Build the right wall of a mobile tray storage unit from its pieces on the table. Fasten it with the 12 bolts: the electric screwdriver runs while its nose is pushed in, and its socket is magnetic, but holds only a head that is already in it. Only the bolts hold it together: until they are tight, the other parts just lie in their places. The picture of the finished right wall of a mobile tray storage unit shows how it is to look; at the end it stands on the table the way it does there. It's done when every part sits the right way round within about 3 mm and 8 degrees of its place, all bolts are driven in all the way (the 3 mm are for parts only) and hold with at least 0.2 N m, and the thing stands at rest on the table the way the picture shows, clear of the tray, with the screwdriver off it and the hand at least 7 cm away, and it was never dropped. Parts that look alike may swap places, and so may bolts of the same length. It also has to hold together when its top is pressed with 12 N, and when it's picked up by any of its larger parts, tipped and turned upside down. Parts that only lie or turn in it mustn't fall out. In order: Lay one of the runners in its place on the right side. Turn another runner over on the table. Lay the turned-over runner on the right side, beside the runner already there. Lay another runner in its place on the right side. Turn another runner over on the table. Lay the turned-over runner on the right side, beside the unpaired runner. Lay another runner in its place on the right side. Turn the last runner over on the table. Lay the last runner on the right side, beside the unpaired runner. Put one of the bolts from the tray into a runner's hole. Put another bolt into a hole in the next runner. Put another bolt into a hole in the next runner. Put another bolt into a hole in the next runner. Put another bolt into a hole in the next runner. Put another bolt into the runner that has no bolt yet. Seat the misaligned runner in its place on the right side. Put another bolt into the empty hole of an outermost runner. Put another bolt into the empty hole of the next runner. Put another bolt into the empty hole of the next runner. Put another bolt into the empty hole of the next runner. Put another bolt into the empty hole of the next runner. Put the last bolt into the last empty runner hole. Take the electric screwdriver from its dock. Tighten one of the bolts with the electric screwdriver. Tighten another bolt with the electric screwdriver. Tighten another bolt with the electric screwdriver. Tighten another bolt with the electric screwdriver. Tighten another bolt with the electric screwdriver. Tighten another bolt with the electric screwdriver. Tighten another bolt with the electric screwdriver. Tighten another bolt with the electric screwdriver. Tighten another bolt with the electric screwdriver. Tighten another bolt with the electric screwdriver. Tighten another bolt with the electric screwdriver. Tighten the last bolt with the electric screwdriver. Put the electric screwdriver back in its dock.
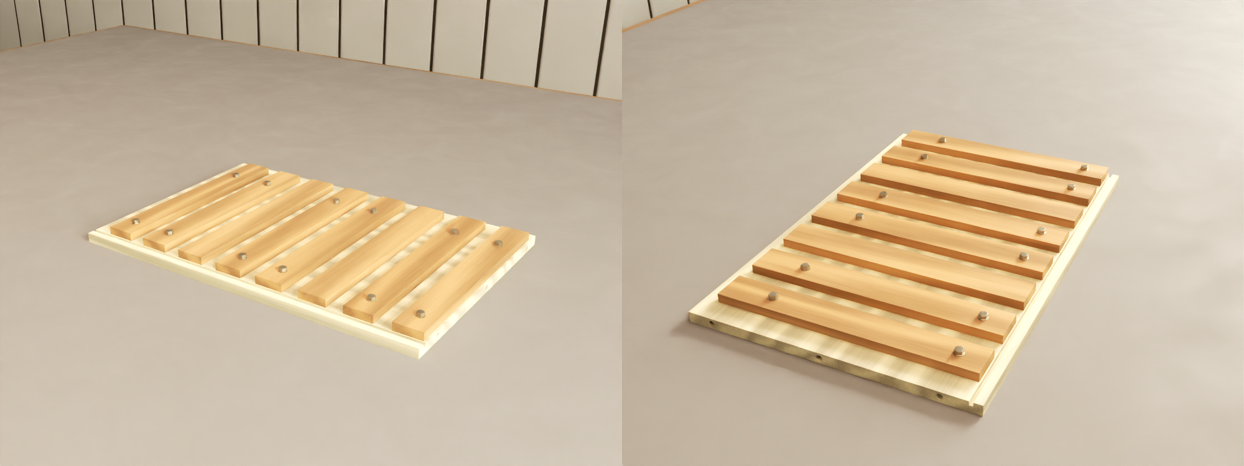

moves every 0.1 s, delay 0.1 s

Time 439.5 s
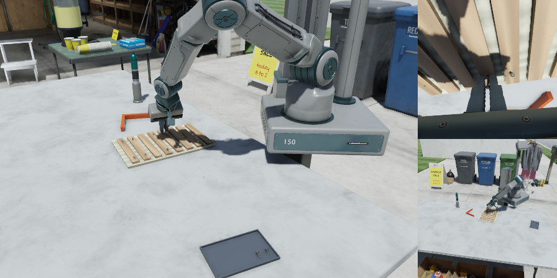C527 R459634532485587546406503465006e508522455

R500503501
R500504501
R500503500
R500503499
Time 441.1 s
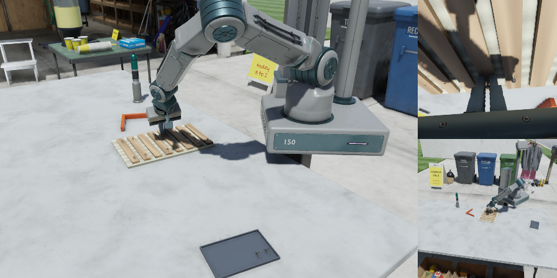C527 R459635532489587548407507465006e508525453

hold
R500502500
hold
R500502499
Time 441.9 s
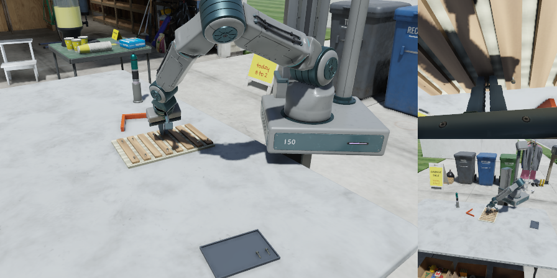C527 R459636532489587548407507465006e508526453

R500500499499500500515
R500500499499500500505
hold
hold
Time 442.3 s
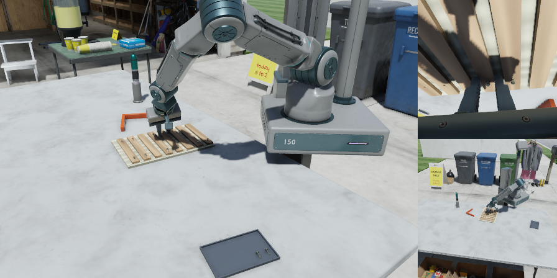C527 R459636532489587548407507465011e508525454

hold
hold
hold
hold
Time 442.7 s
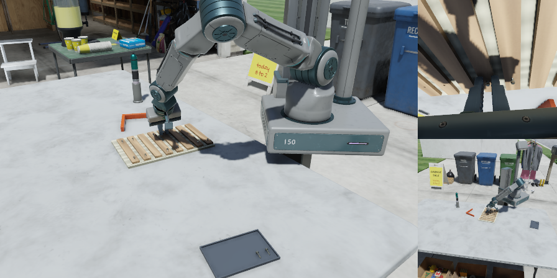C527 R459636532489587548407507465011e508525454

hold
hold
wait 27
R500499500
R501490497499500499500
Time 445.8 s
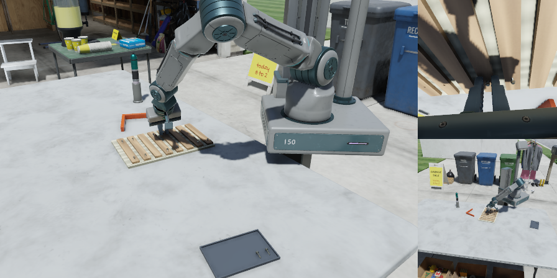C527 R459636532489587548407507465011e508525454

R504480492497500499500
R511479477493501498500
R519485461489501497500
R523492451487501496500e524474495
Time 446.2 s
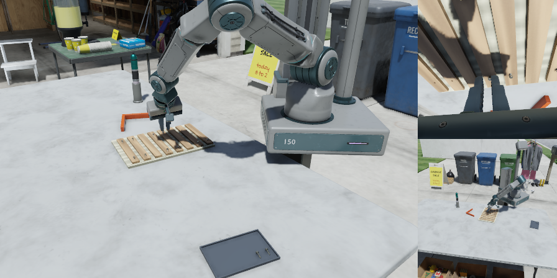C527 R463628523491592539407506465011e515516453

R524496449486501495500
R524499448486501495500
R524500448486501495500
R523500448487501496500
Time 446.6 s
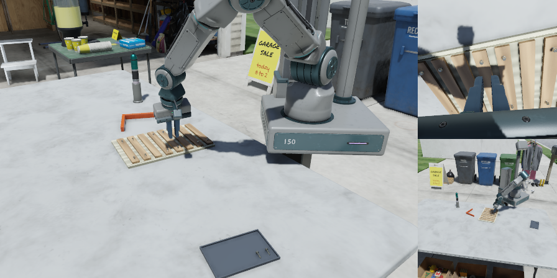C527 R473627501498598521406505465011e524507452

R522500448487500496500
R524500448486500495500
R525499449486501495500
R525499449486501495500
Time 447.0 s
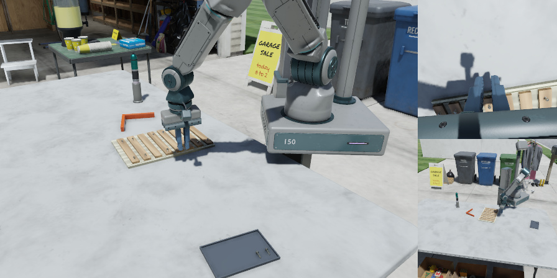C527 R483627479504600502407505465011e530500454

R524499448486500496500
R524499448486500496500e510492503
R524499449486501496500
R524499449487501495500
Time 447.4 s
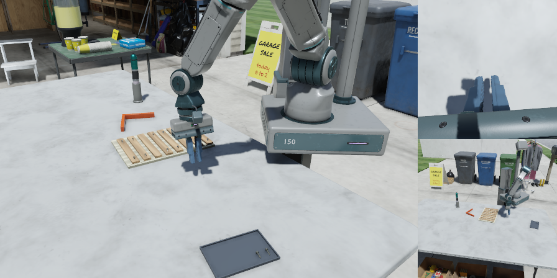C527 R493627458510598483407503464011e535496455

R523499450487500495500
R523500449486500496500
R524500448486500496500
R525500448486500495500
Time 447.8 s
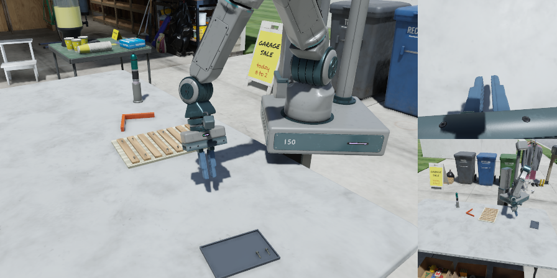C527 R503626436516592465407502464011e536495455

R525500448486500495500
R524500449486500496500
R524499449486500496500
R523500449486500496500
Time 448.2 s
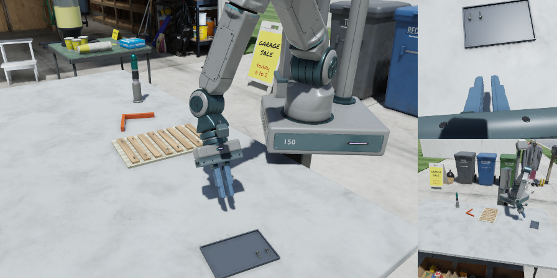C527 R514626415522582448407502464011e536497453

R522500449486500495500
R522500449486500495500
R523501450487500496500e500516481
R519510460488501497500
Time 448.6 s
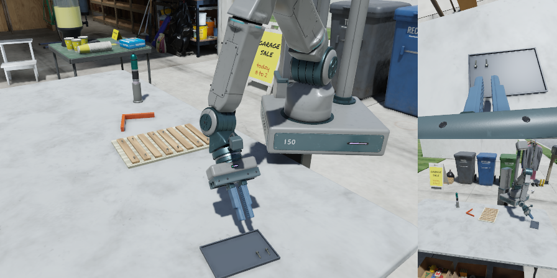C527 R523626393527569433407501463011e535503446

R513521472490501497500
R505523485494500498500
R502517494497500499500
R501508499
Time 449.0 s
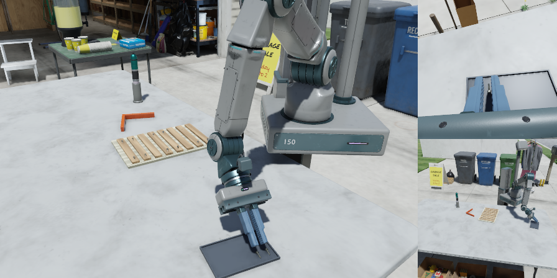C527 R527634385529562427407500464011e531513440

hold
hold
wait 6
R500501500
R499504501500499500500
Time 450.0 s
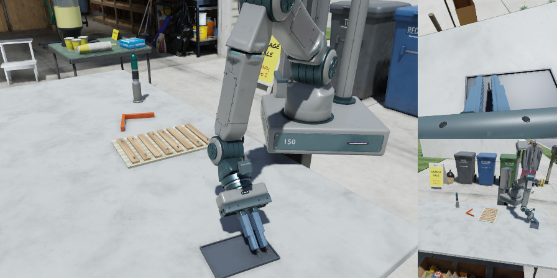C527 R527635385529562427407500464011e530513439

R499507501
R499507501500499500500
R499505500
R499504500
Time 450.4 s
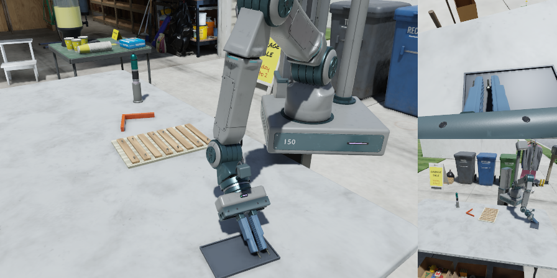C527 R527637386530561427407500462011e529516439

R499504501
hold
R500501500
hold
hold
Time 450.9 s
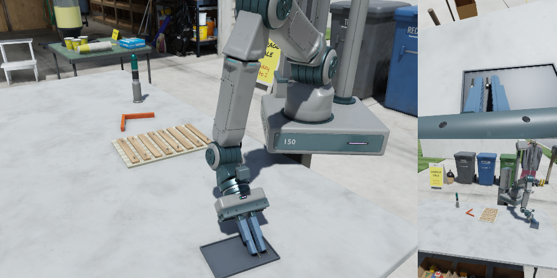C527 R527638386530561427407500463011e529517438

hold
R500501500501500500489
hold
hold
hold
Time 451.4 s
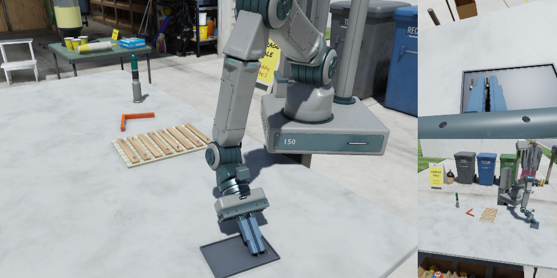C527 R527638386530562427407500463006e529517438

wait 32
R501497501
R500487503501500501500
R497476508503500501500
R492469520506501502500
R487472533509502503500
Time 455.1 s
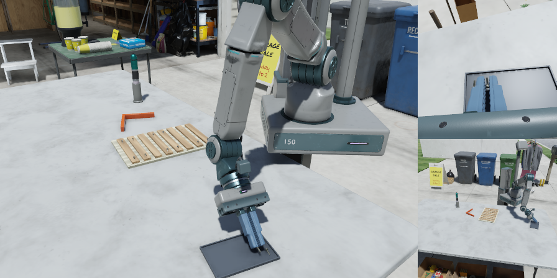C527 R526632388529564429407500463006e532507443

R482482544510502504500
R479493549511502504500
R476500550511502504500
R475501549511502504500
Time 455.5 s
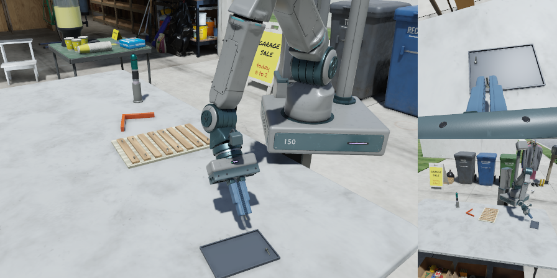C527 R518625407522575438406500466006e535498452

R475500549511503504500
R476500550512503503500
R477500550512502503500
R477500549512502504500
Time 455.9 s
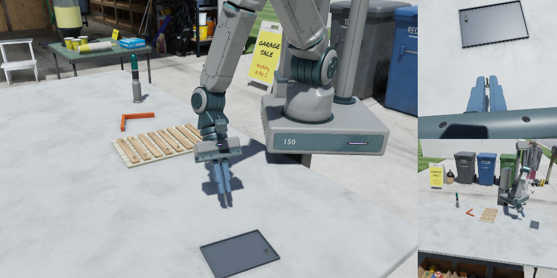C527 R508625427516585450405500470006e534494458

R476500549512502504500
R477499549512503504500
R477499549513503503500
R478500549513503503500
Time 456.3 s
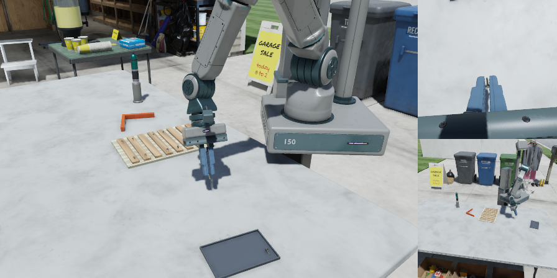C527 R498625448509593465404500473006e534493461

R478501549514503504500e498505495
R479502549514503504500
R480501549514502503500
R481500550514503503500
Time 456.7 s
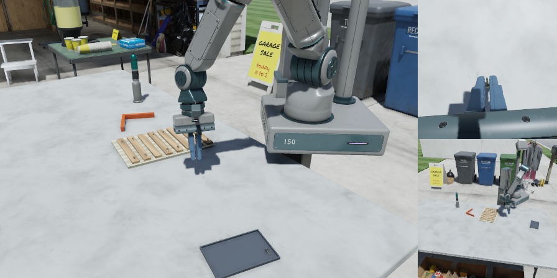C527 R489625469504598483403499477006e532495460

R482499551514503503500
R485499551515503503500
R487500553515503503500
R489500554514503503500
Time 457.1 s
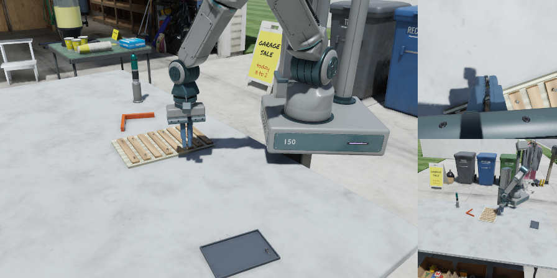C527 R482625490499600503402500481006e528499458

R491500555514502502500
R493500556514503502500
R494501555514503502500
R495502555515503502500
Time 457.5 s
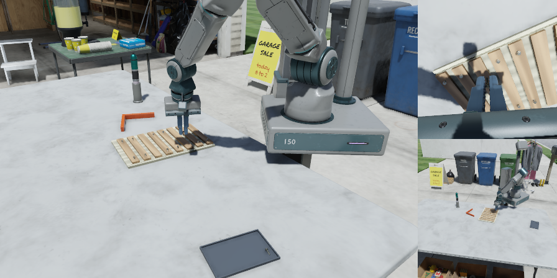C527 R478625513497597522401500485006e522504457

R495502555515503502500
R495504553514503502500
R495512543512502502500
R495519530510502501500
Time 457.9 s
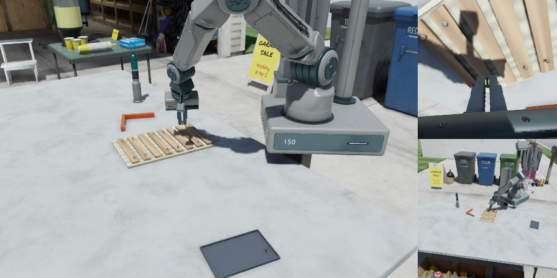C527 R476626536495591542401500489006e512514458

R497518514506501501500
R499513504
hold
hold
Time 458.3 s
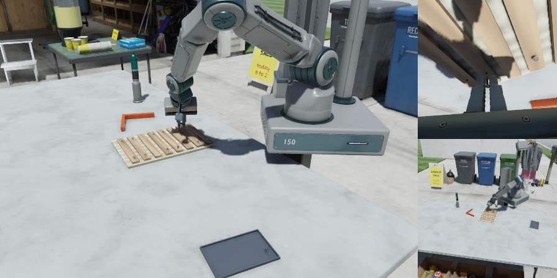C527 R475633541495588548400500491006e508519459

hold
hold
R500500500
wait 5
R500501501500500503500
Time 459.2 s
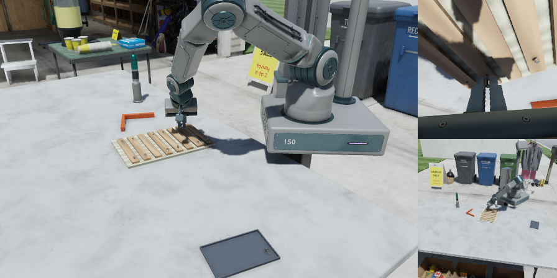C527 R475633541495588548400499491006e508519459

R500502501500500504500
R501503501
R501503500500500501500
R500503499
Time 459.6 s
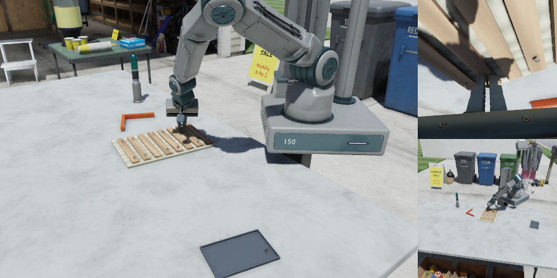C527 R475634542492587548401496491006e508517462

R500503500
R500503500
R500503500
hold
